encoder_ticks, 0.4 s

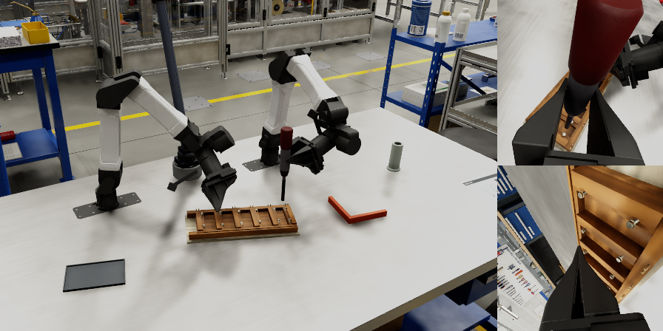R joints 64 5 130 9 134 -36, 328 -62 67, 81 7 -59, -59 12 -80, 0. L joints -1 9 110 57 22 94, 380 133 206, 5 -93 -37, -100 -5 -1, 29. Camera 1417 -640 873, -75 47 -48, 52 85 2
2777,2109,3532,2152,3573,1643,0,2032,2148,3297,2693,2293,3122,29

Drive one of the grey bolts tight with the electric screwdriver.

2777,2109,3533,2152,3573,1643,0,2033,2151,3302,2685,2293,3125,19
